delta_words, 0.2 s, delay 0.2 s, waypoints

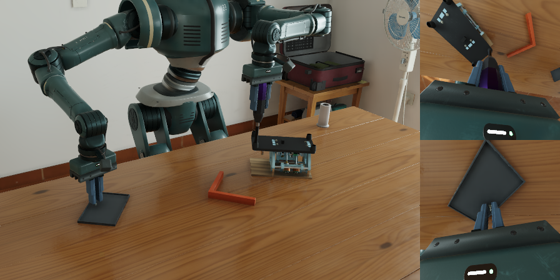R -272 660 1091, 0 100 1, -69 1 -73, 10. L 162 463 1312, -1 100 0, -82 0 -57, 32. Base. Camera 688, 2 40 91, 100 -4 0

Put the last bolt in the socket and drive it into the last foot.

R right 2 down 11 near 2 ccw 1 open 1 L up 1 away 1 tipaway 0 close 32 B500500500
